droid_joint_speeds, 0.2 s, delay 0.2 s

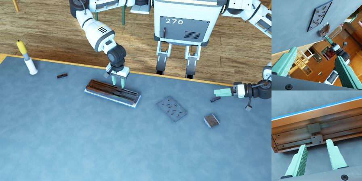R joints 122 58 -121 117 -99 66 70, 429 -299 74, 2 -1 -100, -18 -98 1, 39. L joints 68 66 -66 100 -36 54 27, 440 212 125, 0 -94 -35, 53 -30 79, 77. Torso joints 426. Base. Camera 1236 -31 1013, -63 -14 -76, -20 98 -1

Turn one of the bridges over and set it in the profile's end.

[0.05, 0.02, 0.04, 0.03, 0.05, 0.07, -0.01, 0.64, 0.51, 0.03, -0.43, 0.51, -1.48, 0.04, 1.53, 0.30, 0.001, 0.000, 0.000, 0.00]
